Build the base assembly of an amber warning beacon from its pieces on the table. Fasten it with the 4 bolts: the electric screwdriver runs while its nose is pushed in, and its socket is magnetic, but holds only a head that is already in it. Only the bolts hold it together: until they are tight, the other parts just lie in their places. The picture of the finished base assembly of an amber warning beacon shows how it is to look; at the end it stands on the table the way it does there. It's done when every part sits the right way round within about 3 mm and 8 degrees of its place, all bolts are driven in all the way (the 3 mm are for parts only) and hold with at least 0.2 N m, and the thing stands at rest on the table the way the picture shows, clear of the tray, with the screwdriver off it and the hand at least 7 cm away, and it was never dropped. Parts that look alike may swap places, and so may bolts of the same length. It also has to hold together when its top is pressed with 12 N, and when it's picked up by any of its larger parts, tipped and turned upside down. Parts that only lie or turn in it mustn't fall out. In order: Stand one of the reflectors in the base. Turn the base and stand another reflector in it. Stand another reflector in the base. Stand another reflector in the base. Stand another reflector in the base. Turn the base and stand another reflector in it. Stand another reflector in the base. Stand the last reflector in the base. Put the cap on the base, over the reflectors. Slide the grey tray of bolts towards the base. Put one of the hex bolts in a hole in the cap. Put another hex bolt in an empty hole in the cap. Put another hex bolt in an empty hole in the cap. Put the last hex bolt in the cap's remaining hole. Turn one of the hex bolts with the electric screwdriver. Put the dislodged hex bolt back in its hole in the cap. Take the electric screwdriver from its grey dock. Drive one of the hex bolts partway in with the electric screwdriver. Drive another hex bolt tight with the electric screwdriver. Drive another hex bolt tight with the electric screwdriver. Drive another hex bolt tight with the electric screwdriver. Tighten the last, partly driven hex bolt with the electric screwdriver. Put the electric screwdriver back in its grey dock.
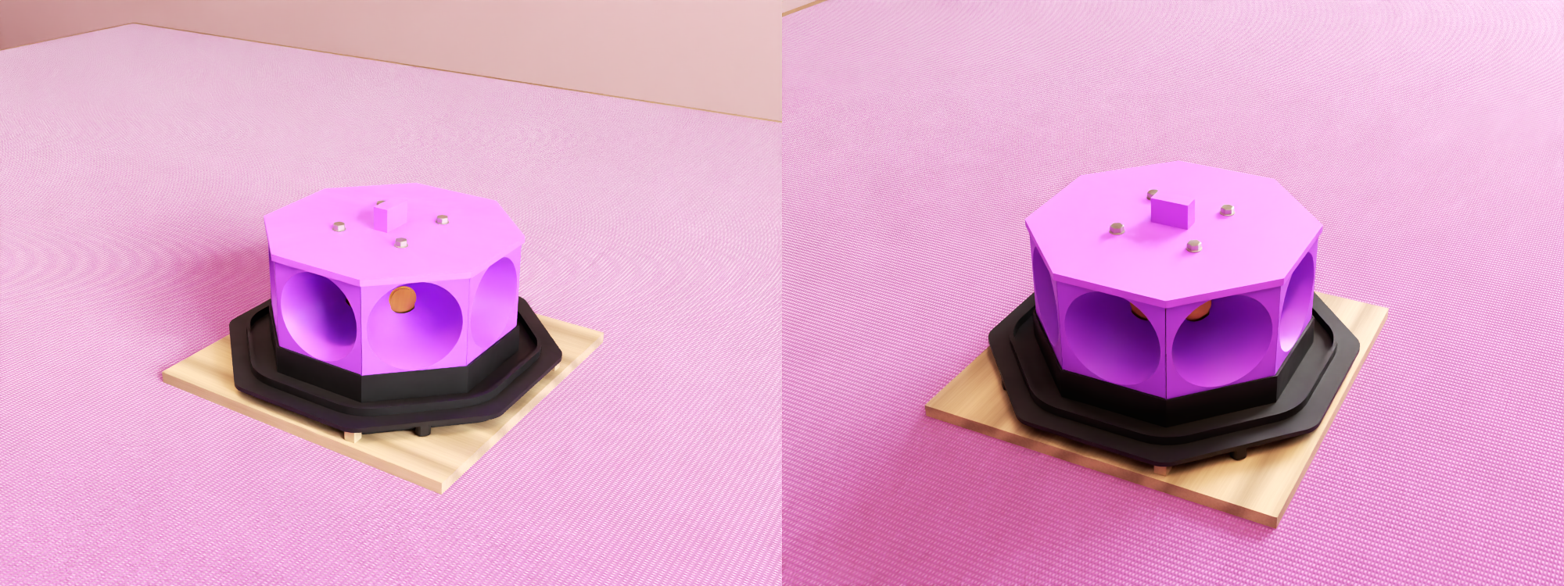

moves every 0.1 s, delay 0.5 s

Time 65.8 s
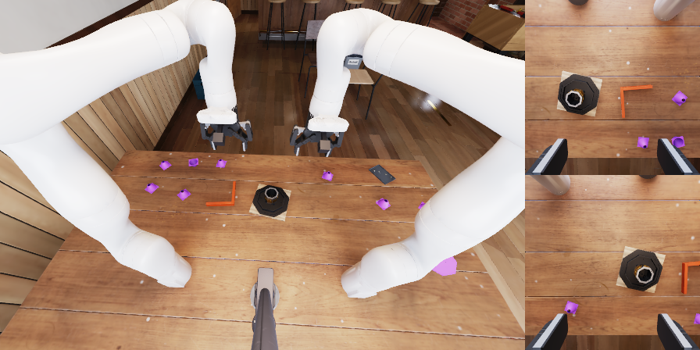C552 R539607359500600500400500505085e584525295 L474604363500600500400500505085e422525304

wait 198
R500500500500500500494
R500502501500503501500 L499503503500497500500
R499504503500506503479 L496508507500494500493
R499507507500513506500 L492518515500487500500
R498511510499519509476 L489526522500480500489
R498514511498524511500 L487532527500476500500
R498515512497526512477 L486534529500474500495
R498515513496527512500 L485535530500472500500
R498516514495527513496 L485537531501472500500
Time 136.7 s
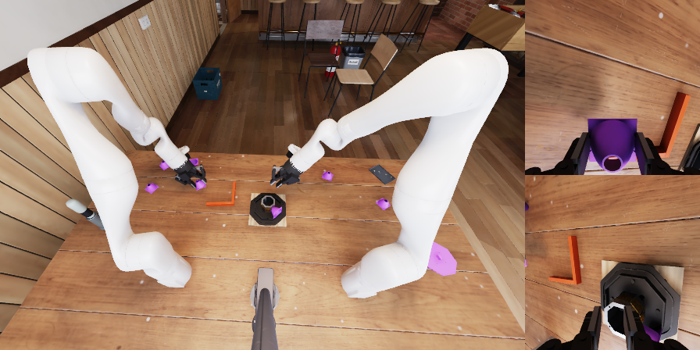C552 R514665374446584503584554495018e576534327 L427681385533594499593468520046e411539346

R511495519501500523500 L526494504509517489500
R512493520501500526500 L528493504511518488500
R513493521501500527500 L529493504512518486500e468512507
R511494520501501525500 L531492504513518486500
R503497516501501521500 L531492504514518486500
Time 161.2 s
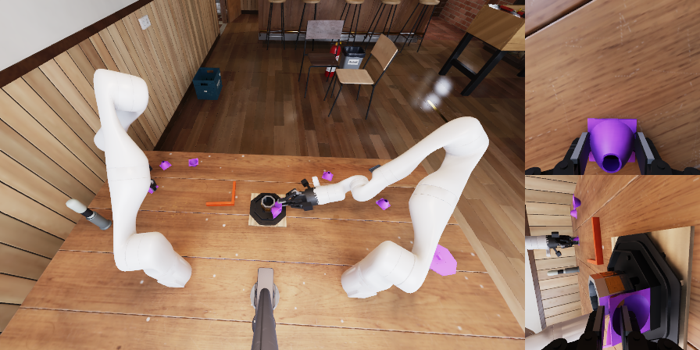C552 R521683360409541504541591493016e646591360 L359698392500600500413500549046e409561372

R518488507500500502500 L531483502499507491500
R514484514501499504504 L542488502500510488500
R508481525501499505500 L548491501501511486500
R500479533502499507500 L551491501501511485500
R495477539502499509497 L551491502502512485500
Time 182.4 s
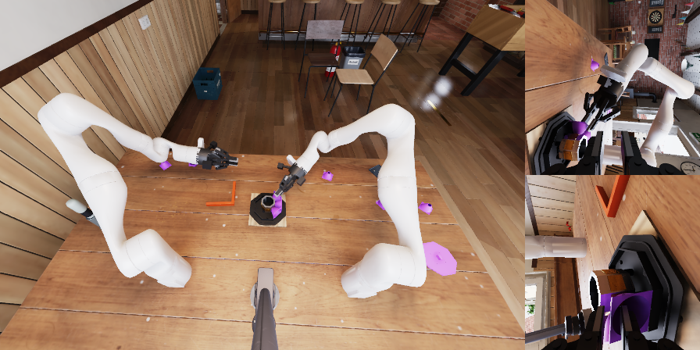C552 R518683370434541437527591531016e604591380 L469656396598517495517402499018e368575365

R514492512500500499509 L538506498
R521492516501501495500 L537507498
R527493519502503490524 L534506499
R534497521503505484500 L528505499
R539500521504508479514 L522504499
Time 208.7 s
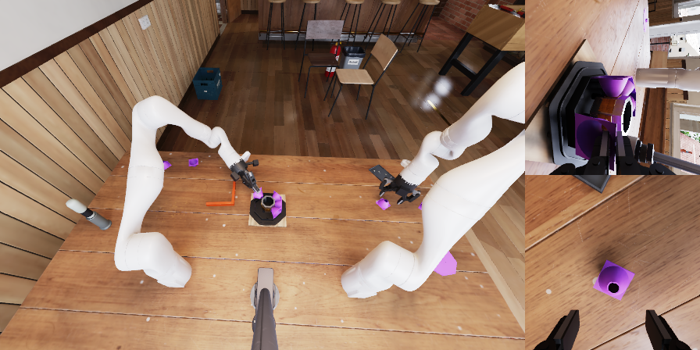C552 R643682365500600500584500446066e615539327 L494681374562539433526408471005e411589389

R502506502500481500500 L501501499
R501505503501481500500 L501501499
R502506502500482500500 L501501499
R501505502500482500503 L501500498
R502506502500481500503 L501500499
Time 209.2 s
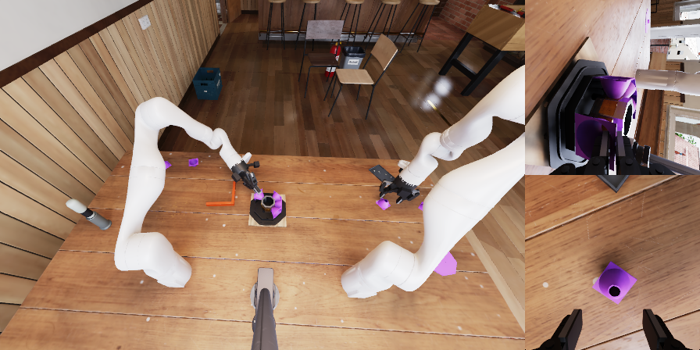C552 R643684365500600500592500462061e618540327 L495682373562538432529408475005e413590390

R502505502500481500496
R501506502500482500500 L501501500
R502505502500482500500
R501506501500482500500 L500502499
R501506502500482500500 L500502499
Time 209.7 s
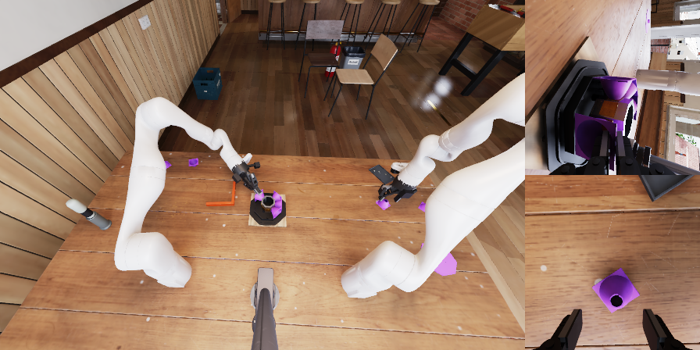C552 R644687366500600500600500495063e623542328 L496682372562538432529408475005e413591390

R501506501500483500500
R501506502500485500500 L501500500501500501500
R501507501500490500500 L501500499502500502500
R501509500500494500500
R500509500 L500500499501500501500
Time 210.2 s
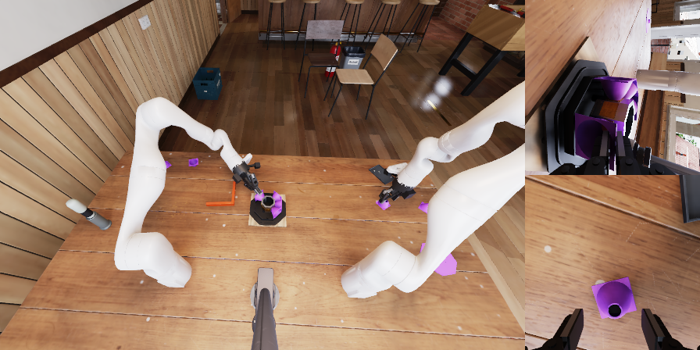C552 R645690367500600500596500530059e628544328 L496682372562539432529408474005e413591390

R499510500
R500509500
R500508500
R500506500
R500504500
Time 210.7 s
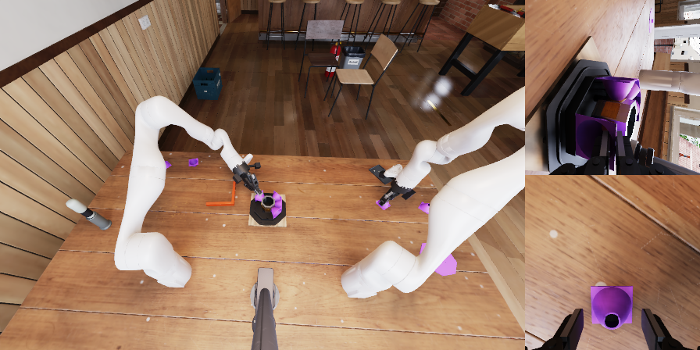C552 R645694368500600500586500551059e632547329 L496683372562541433531409473005e414589389

hold
R500500500
R500500500500500500483
hold
hold
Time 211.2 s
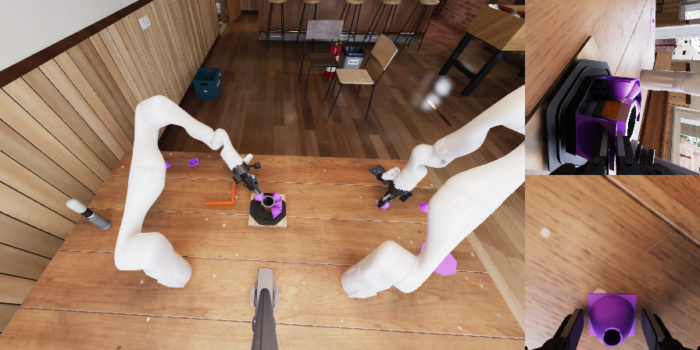C552 R645698368500600500586500551059e633549332 L496683372561542433531409472005e414588389

hold
hold
R499501500500500501492
hold
hold
hold
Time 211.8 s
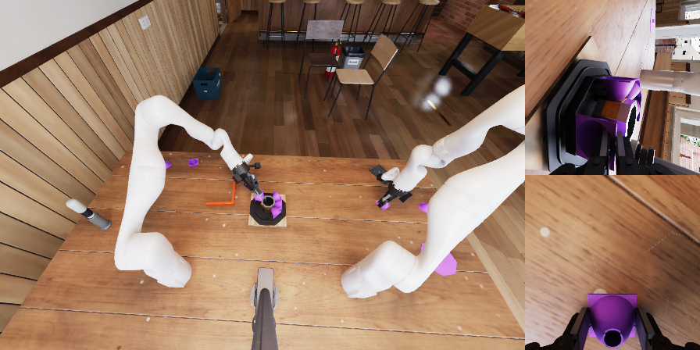C552 R645698368500600500586500551047e633549332 L496683372561542433531409472005e414588389

R499502500500500501504
hold
hold
hold
hold
hold
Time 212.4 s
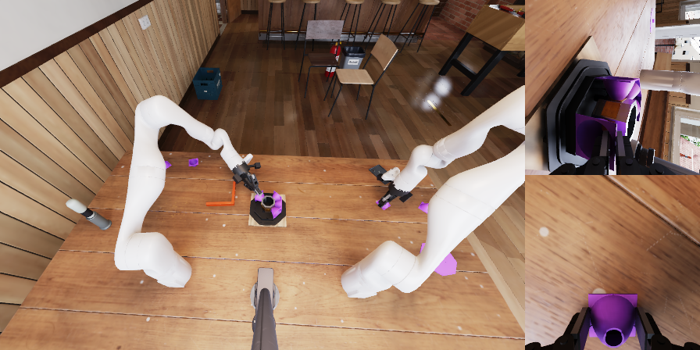C552 R645698368500600500586500551046e633549331 L496683372561542433531409472005e414588389

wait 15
L500500500500500500514
L500500500500500500510
hold
hold
hold
hold
hold
hold
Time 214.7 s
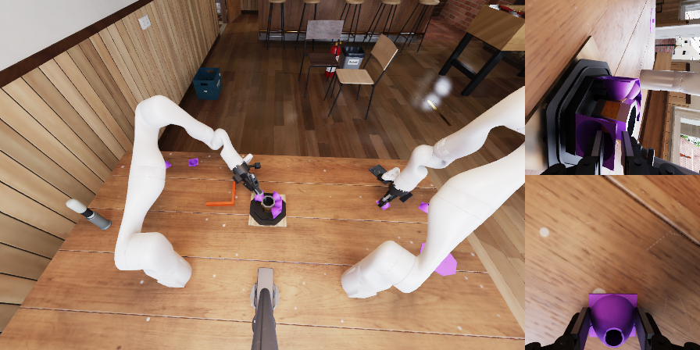C552 R645698368500600500586500551046e633549331 L496683372561542433531409472020e414588389

L499499502
L496498504
L493496507
L489493512
L484491517500499502500
L475492520500498506500
L469494521501496511504
L463497523501493518500
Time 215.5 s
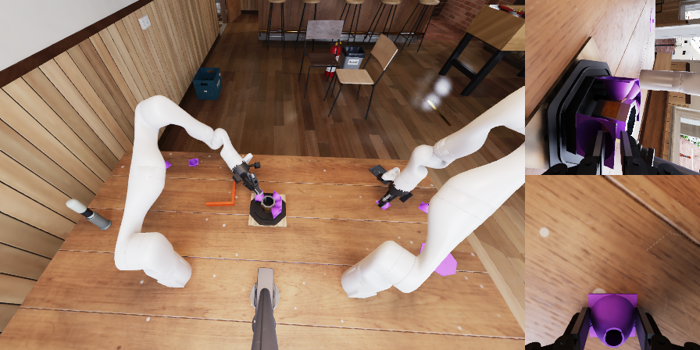C552 R645698368500600500586500551046e633549331 L495682373561541433531409472016e414588389

L459499524502490522500
L457500524502489524500
L456499523503488524500
L457499524504487523500
L456499524504486522500
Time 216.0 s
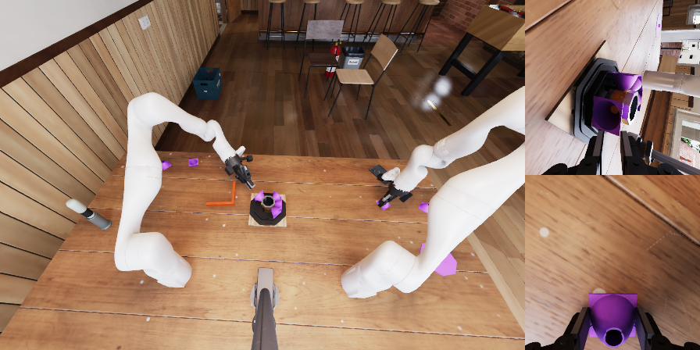C552 R645698368500600500586500551046e633549331 L485679381560547435540412473016e410584387

L456500524505485522500
L456500524506484522503
L456500524507484521503
L456501524507483520503
L456499525508482518494
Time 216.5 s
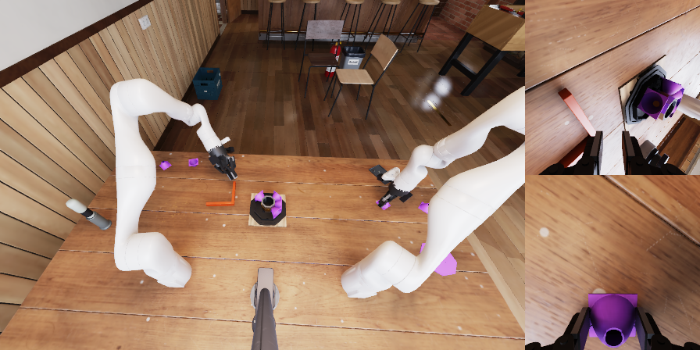C552 R645698368500600500586500551046e633549331 L462678394548572450576438483020e412568377

L455499524509482517500
L455499524510482517500
L458499524510481516505
L460500523510482515500
L465500519510485512500
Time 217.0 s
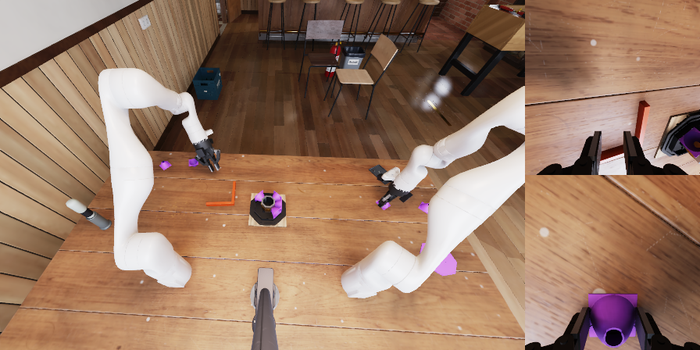C552 R645698368500600500586500551046e633549331 L439678407529591470596471505023e416558369

L478500513507490508500
L487499507505494505500
L496500503
hold
hold
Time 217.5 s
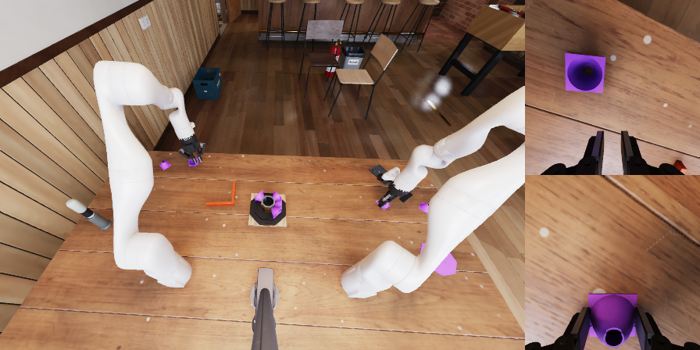C552 R645698368500600500586500551046e633549331 L416677420508599492593496536018e421552363

hold
hold
hold
hold
hold
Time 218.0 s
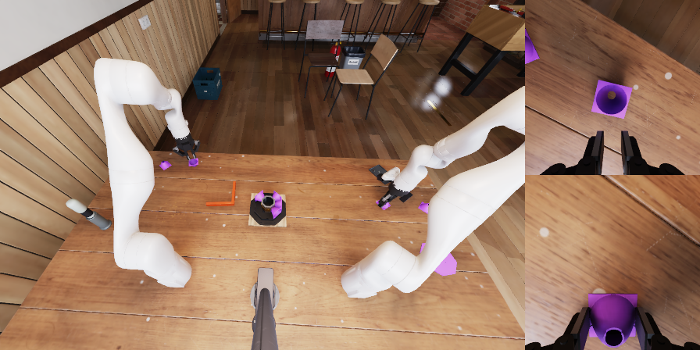C552 R645698368500600500586500551046e633549331 L409677424500600501589499545018e423550362

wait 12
L499500501499498500500
L499501502498495500500
L499502504497490500500
L498502508495484500500
L496503510492478500500
L497504511491475500500
L496504512491474501500
L496504513490473502500
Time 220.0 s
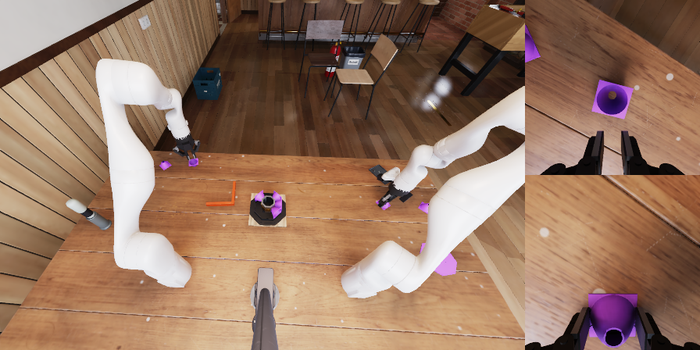C552 R645698368500600500586500551046e633549331 L409677424500600499588500548018e423551363

L496504512490473503500
L496505511490474503500e499539526
L495504511490475504500
L496504511490476504500
L497504511491478505500
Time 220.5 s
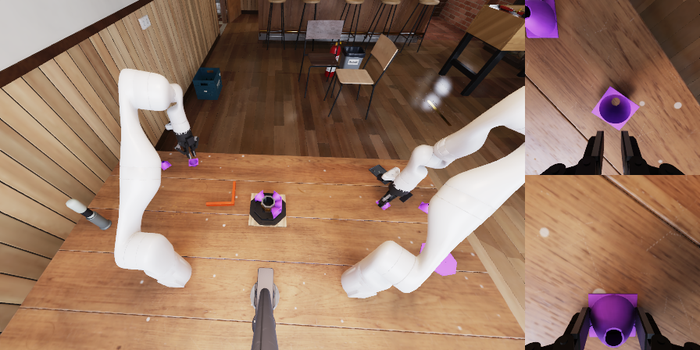C552 R645698368500600500586500551046e633549331 L407679429502599487563509577018e425562373

L495504509492480505500
L497504508492481505500
L496505507492483505500
L498507505493486504500
L498509501495488503500
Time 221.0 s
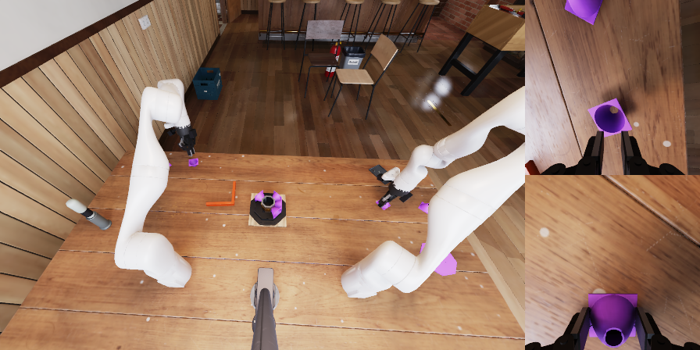C552 R645698368500600500586500551046e633549331 L405680435506596471520527594018e423582386

L498510499497493502500
L500510497498497501500
L500508497
L500504498
hold
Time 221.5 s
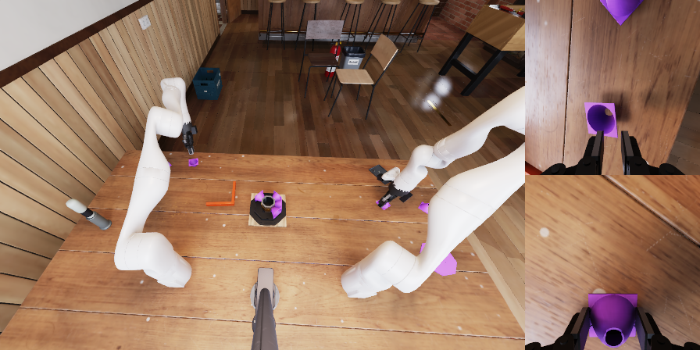C552 R645698368500600500586500551046e633549331 L404682439508592461487540591018e414604394

hold
hold
hold
hold
hold
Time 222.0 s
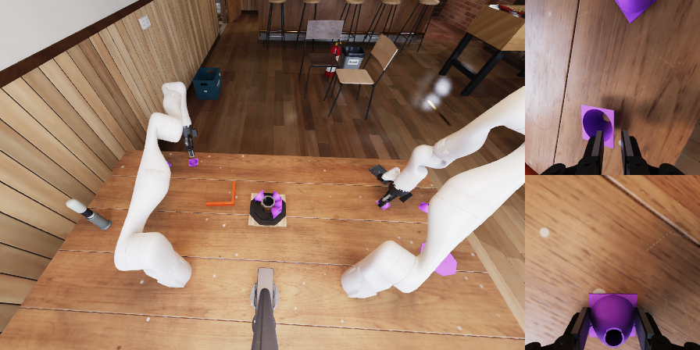C552 R645698368500600500586500551046e633549331 L404686438509590458479543588018e412608395

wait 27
L500501500
L500503499
L501506497500500499500
L501508496
L501509495
L501509495
L501508496
L500507497
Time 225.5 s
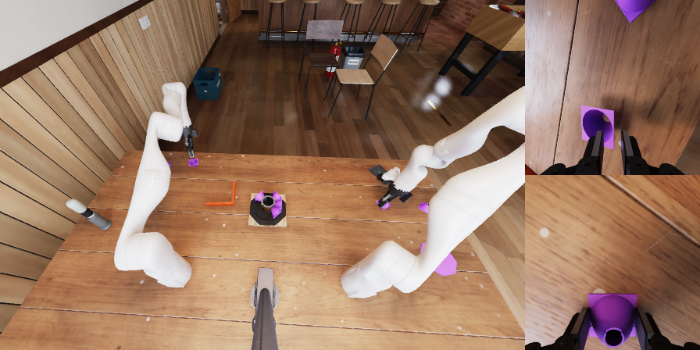C552 R645698368500600500586500551046e633549331 L404687438509590458479543588018e413607395

L501505498
L501503498
hold
L500501500
L500501500500500500482
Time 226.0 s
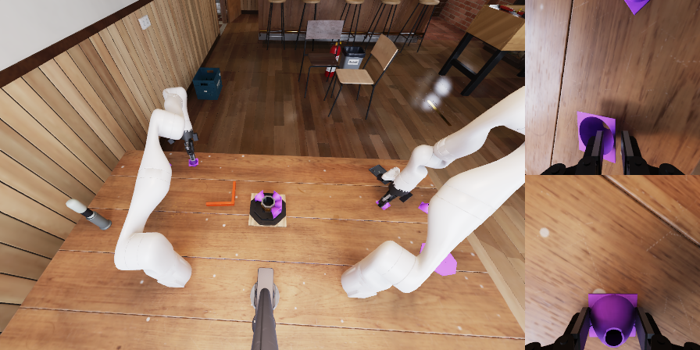C552 R645698368500600500586500551046e633549331 L404691436510590458480543588018e415604394

hold
hold
hold
hold
hold
hold
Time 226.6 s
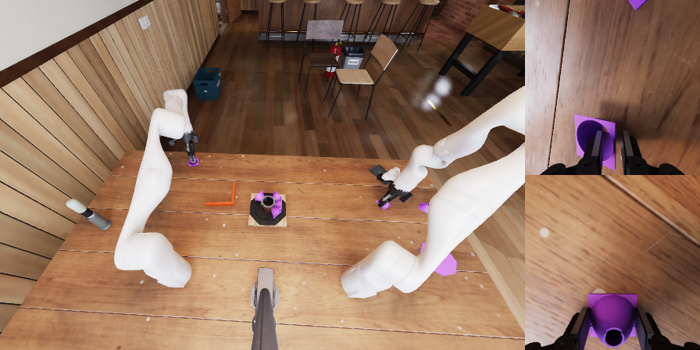C552 R645698368500600500586500551046e633549331 L404693435509590458480543588018e416604394

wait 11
L500497500
L500494500
L500486500
L500478500
L501473499501501499500
L504471497501502497500
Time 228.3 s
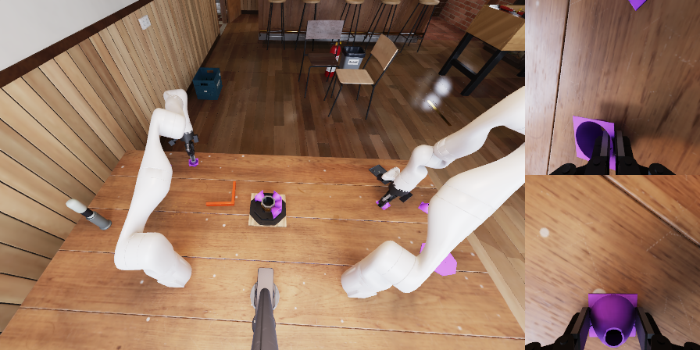C552 R645698368500600501586500551046e633549331 L404693435509590458480543588005e416604394

L511476490501506492500
L518481482502510487500
L525486476505513483500
L530487473507515481500e496451476
L532487471508516480500e486453473
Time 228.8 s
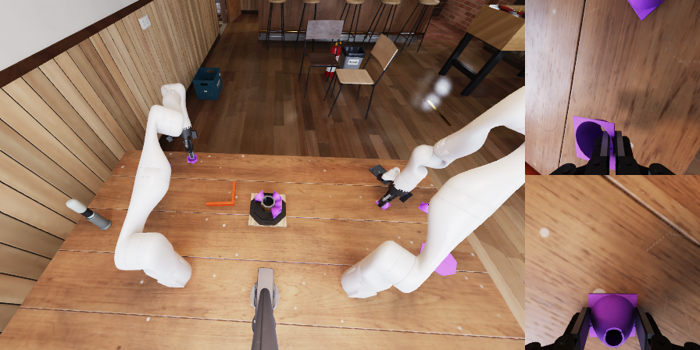C552 R645698368500600500586500551046e633549331 L404685435510591459480542589005e416598393

L531488470509517480500
L531488470510516479500e480463473
L530489471511515480500e474468472
L528489471512515481500e472471472
L531489471513515481500e468475471
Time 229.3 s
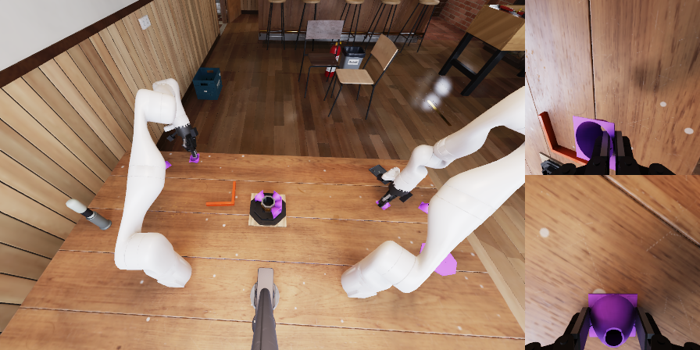C552 R645698368500600500586500551046e633549331 L415675425524589462508537592005e417579385

L532489470514514481500e460480471
L531489471515513481500e455485470
L529488471516512481500e452491471
L528488472516512482500e452497473
L528488473517511483500e455501475
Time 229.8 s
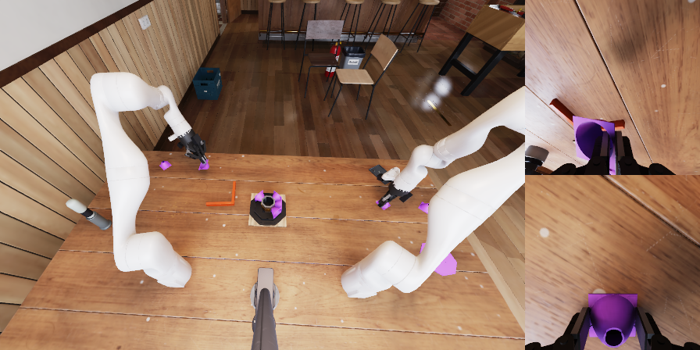C552 R645698368500600500586500551046e633549331 L431670409545583468545510589005e406560370

R500502499499500500500 L528490474518510484500e454507477
L527492473518510484500e449516479
L528495473519509484500
L528502474519508484500e456528491
L527508474519507485500
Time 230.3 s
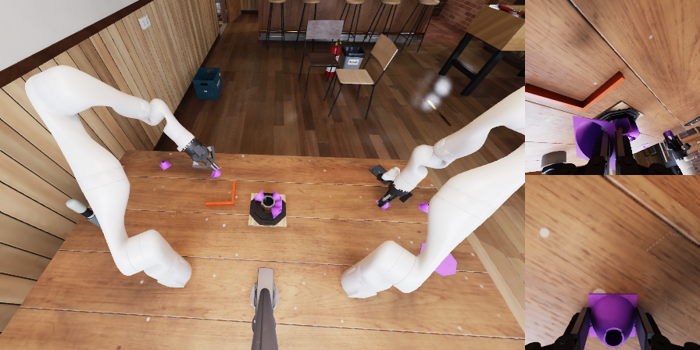C552 R645698368500600500586500551046e633549331 L448664393564573476562469572005e385553356

L526514475520506486500
L526517475520506487500
L525519477519505487500
L525520478518504489500
L525520482515503491500
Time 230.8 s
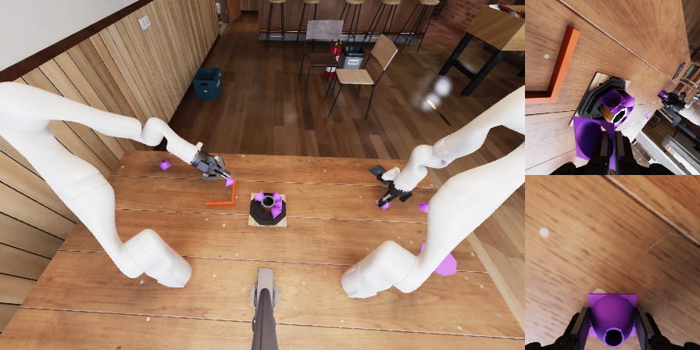C552 R647702365500600500586500551046e634553328 L464665376579560484560432542005e364564345

L523518488510501494500
L519518494505500497500
L516517497502500499500
L512514499
L507509501
